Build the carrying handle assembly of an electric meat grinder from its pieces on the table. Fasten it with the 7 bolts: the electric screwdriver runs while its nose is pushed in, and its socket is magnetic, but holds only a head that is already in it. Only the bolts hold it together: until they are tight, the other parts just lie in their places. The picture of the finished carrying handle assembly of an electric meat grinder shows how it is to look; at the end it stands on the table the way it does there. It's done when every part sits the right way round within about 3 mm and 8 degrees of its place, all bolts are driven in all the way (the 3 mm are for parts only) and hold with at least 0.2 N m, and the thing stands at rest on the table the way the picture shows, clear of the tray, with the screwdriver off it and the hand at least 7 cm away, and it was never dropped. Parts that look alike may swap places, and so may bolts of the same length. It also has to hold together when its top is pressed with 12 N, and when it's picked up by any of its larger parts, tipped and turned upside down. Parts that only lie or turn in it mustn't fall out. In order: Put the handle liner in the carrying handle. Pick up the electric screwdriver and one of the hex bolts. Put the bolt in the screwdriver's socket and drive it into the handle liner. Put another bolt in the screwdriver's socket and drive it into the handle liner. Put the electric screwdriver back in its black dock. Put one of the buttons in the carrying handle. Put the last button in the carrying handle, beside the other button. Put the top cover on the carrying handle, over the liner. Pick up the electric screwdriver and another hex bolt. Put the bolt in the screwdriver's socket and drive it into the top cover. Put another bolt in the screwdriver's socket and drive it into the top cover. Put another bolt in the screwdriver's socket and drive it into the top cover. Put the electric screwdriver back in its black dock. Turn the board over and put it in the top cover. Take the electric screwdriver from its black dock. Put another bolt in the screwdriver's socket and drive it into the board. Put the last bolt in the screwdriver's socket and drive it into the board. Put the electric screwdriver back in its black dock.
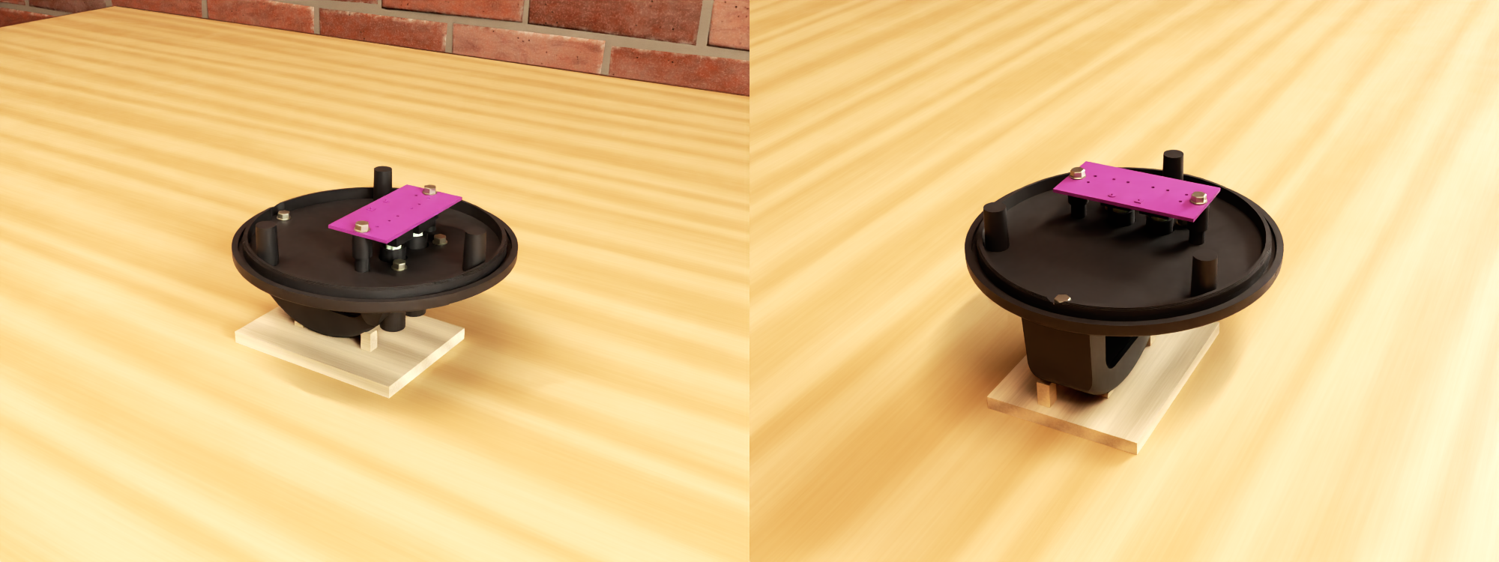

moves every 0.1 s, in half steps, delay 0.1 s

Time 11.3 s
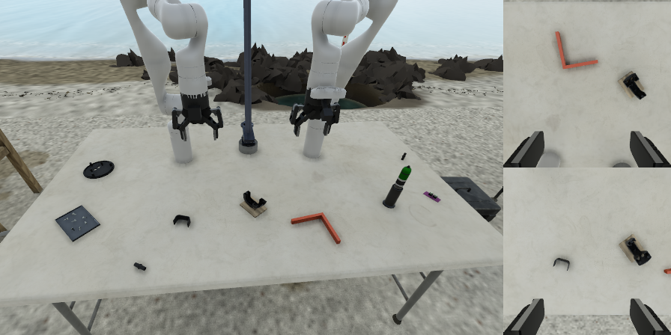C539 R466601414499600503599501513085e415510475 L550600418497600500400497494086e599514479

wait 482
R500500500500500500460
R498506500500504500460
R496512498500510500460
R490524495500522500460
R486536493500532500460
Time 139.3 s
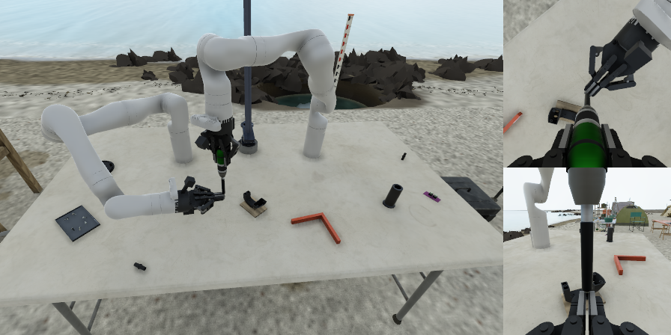C539 R477654400593514535535497407003e356593418 L479617405497600502415497552031e548543443

hold
hold
hold
L500506500
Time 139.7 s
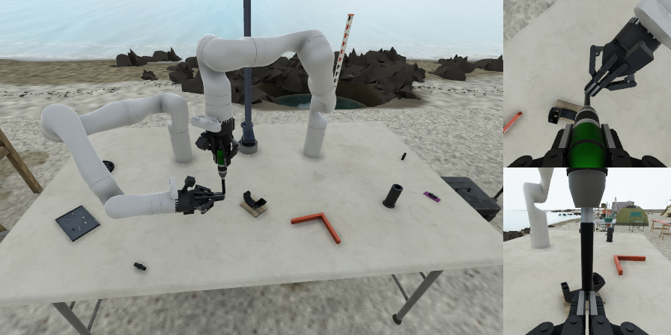C539 R477654400593514535535496407003e356593418 L479618405498600502415497552030e548544443

L500500500
L500496500
L498498500
hold
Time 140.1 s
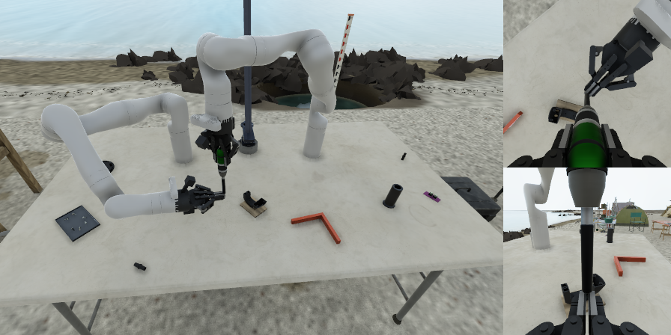C539 R477654400593513535536496407003e356593418 L479617405498600502415497552031e548543443

L500500500500500500500
L500500500
hold
hold
Le493490514
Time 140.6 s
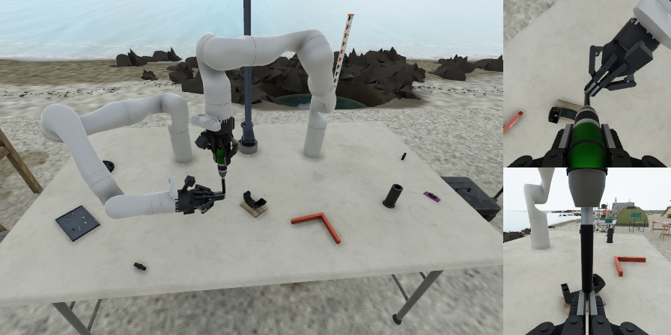C539 R477654400593513535536496407002e356593418 L479617405498600502415497552031e547544443

hold
hold
hold
hold
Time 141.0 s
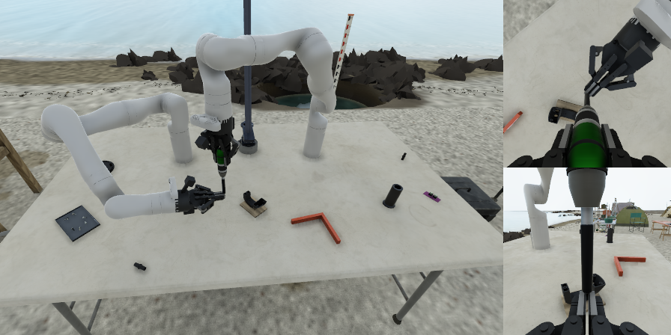C539 R477654400593513535536496407002e356593418 L479617405498600502415497552031e547542445

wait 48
R500500500500500500504
hold
hold
L500496500
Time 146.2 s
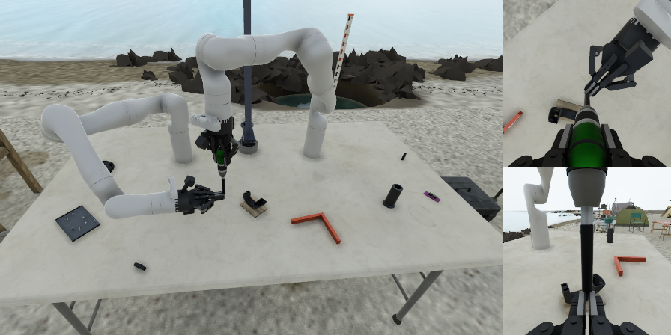C539 R477654400593513535535496407010e356593418 L479617405498600502415497552031e547542445

L500492500
L506492502
L516496507
L529502512
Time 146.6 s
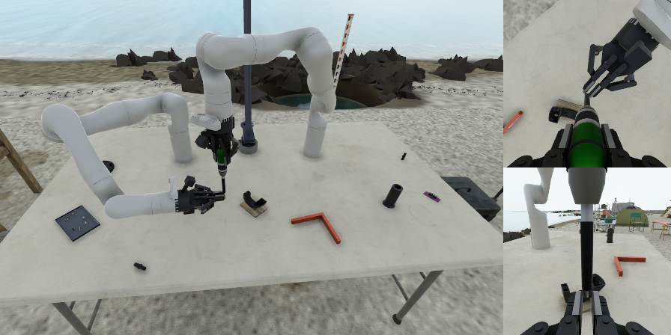C539 R477654400593513535536496407010e356593418 L480616405498600502415497552031e547542445

R500502502500498500513 L541510519
R507506508498492504500 L555518523500500500500
R517510519493486510500 L563526526
R534514534489478517500 L565534526
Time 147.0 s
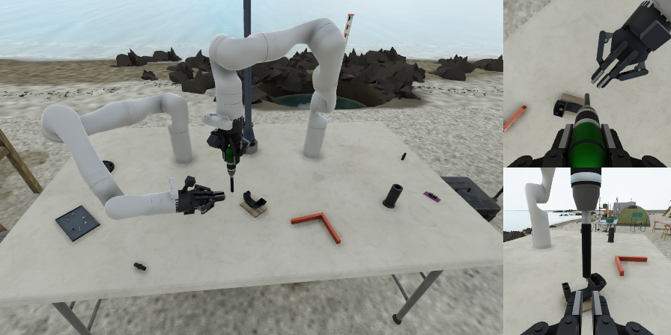C539 R478654401592514537538496407012e357593417 L488619409498600502415497552031e557535448

R549522545487470523500 L564536528
R561528554484464525500 L559538526
R561534554484466525500 L549540521500500498500
R555534548487472521500e608462467 L535542514
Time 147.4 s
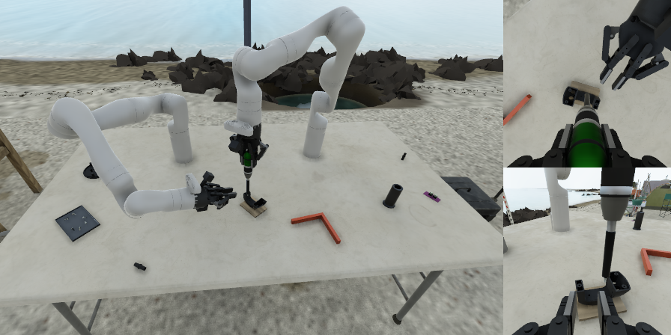C539 R490660412577534555559495420023e380581407 L503628415498600502415497552031e571528452

R544536537491478515500 L523538509
R529536524495488510500 L512534505
R519532517 L504530502
R511526513498498502500 L500522500
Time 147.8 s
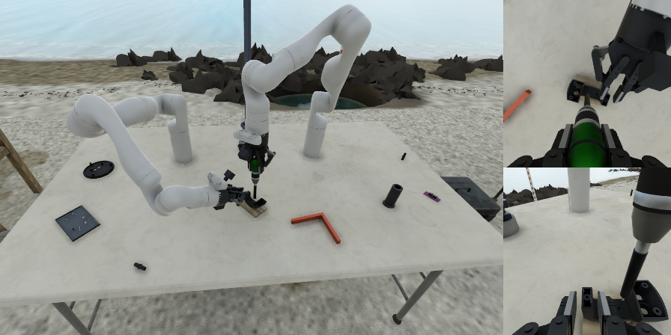C539 R498666419565544562570497429023e392579403 L507636417499600502415498552031e572529452

R507520508 L498512500
R506512504500500500500 L498506500
R504508502500502500477
hold
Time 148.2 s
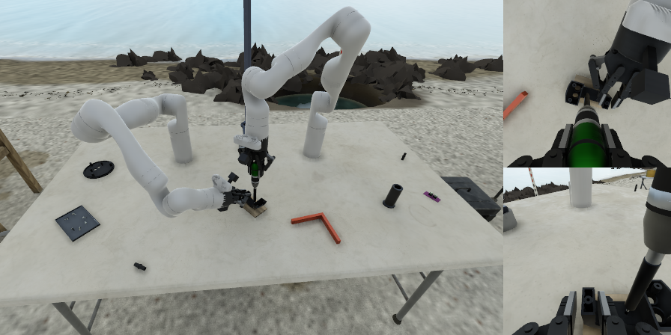C539 R500671422564544563571497429023e394582402 L507639417499600502415498552031e572530450

hold
hold
hold
R498502500
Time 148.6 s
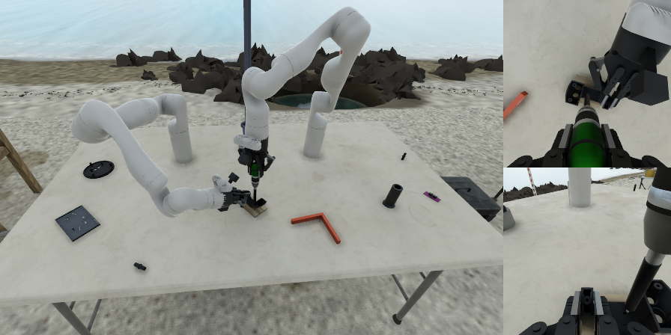C539 R501671422565544562570497429012e394582402 L507640417499600502415498552031e572530450

R498504500
hold
R500504500
hold
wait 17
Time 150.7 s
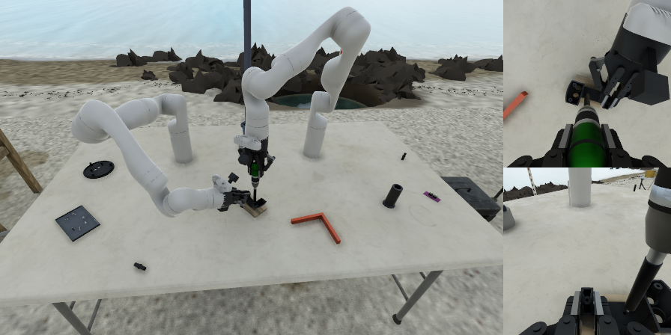C539 R501671422565544562570496429012e394582402 L507639417499600502415498552031e572530450

hold
hold
hold
hold
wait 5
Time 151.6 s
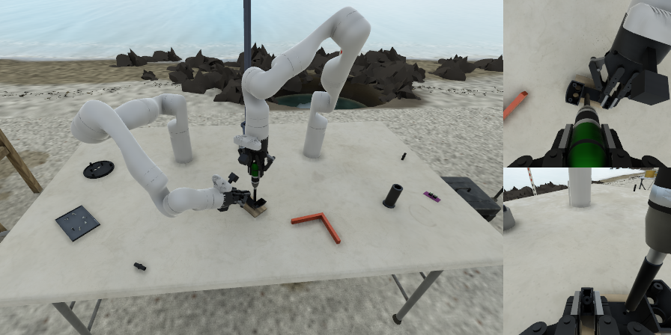C539 R501671422565544562570496429012e394582402 L507639417499600502415498552031e572530450

hold
hold
hold
hold
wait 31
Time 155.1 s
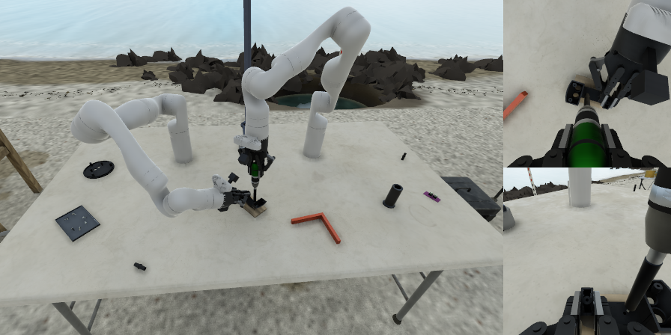C539 R501671422565544562570496429012e394582402 L507639417499600502415498552031e572530450

hold
hold
hold
hold
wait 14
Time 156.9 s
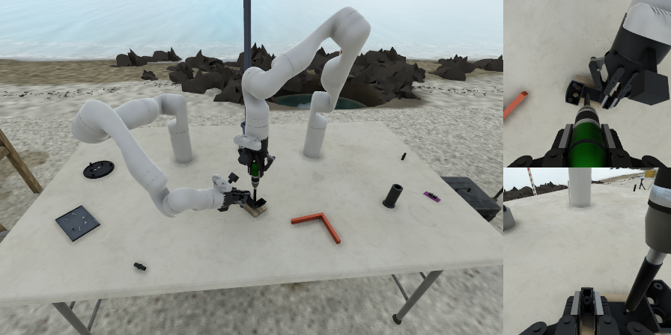C539 R501671422565544562570496429012e394582402 L507639417499600502415498552031e572530450

hold
hold
hold
hold
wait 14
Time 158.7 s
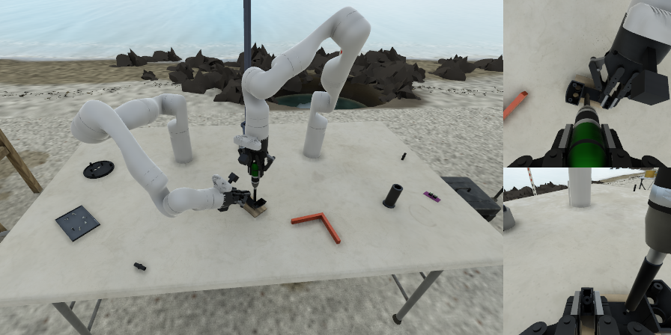C539 R501671422565544562570496429012e394582402 L507639417499600502415498552031e572530450

L498500500
L498502500
L498504502
L498506502
L498506500
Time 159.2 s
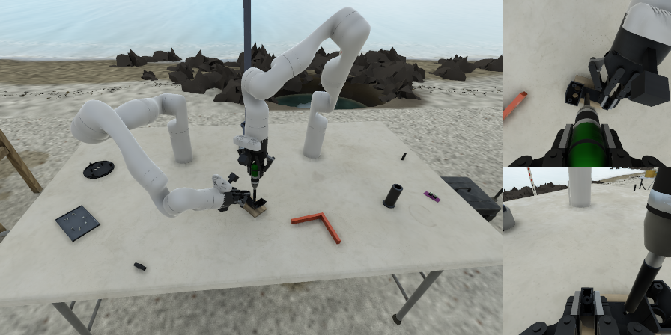C539 R501671422565544562570496429012e394582402 L507640417499600502415498552031e571530450

L500504500
L500502500
hold
hold
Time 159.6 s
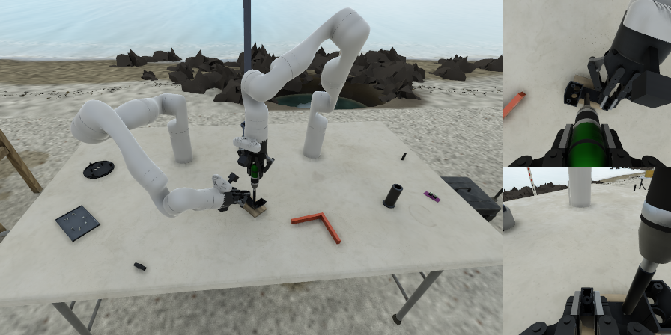C539 R501671422565544562570496429012e394582402 L507641417499600502415498552031e571530450

hold
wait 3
L500500500e506504494
hold
L500506500
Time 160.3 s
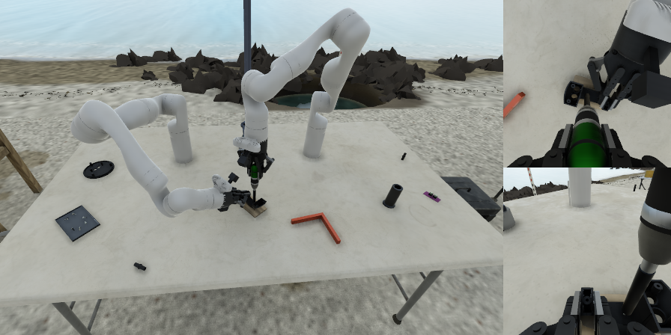C539 R501671422565544562570496429012e394582402 L507642417499600502415498552031e572531449

L500510500
L500514500
L500514500
hold
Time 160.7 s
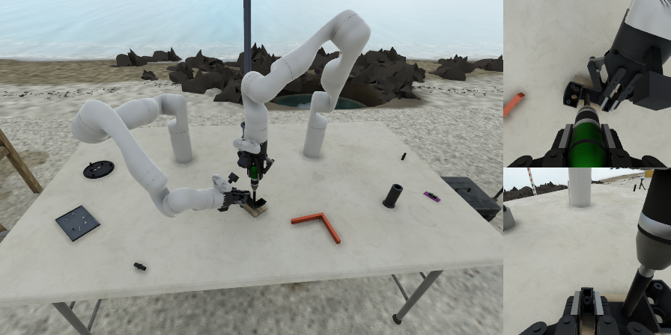C539 R501671422565544562570496429012e394582402 L506643417499600502415498552031e571532448

hold
hold
hold
hold
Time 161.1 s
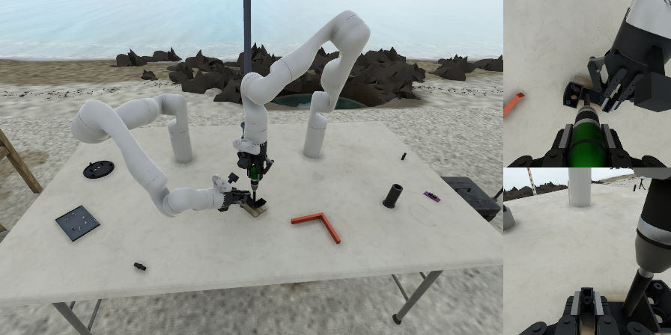C539 R501671422565544562570496429012e394582402 L506643417499600502415498552031e571532448

hold
hold
L500510500
hold
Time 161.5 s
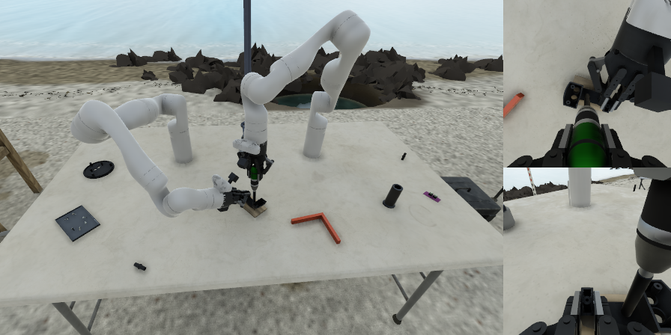C539 R501671422565544562570496429012e394582402 L506643417499600502415498552031e571532448

hold
hold
hold
hold
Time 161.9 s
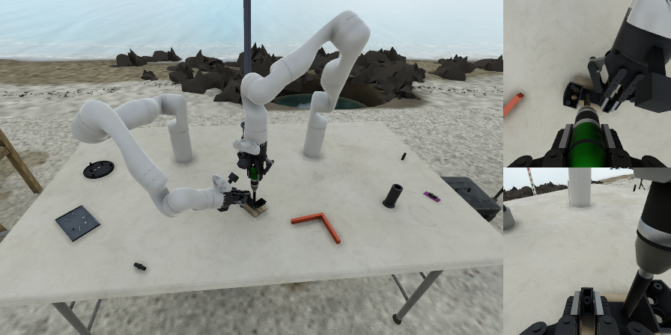C539 R501671422565544562570496429012e394582402 L506643417499600502415498552031e571532448

L500510500
hold
hold
hold
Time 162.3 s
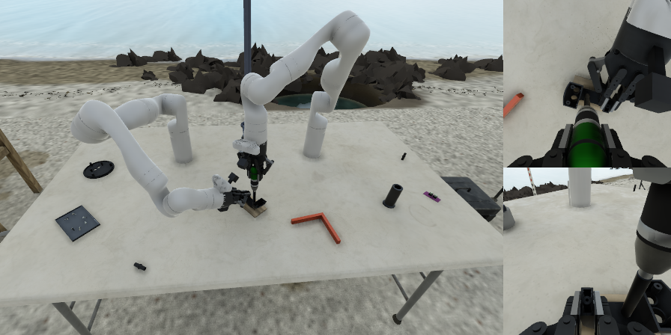C539 R501671422565544562570496429012e394582402 L506644417499600502415498552031e571532448

hold
L502510502
hold
hold
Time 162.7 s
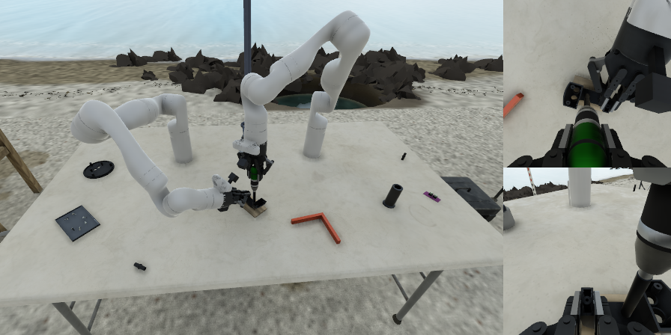C539 R501671422565544562570496429012e394582402 L506644417499600502415498552031e571532448

L500508500
L500510500
hold
hold
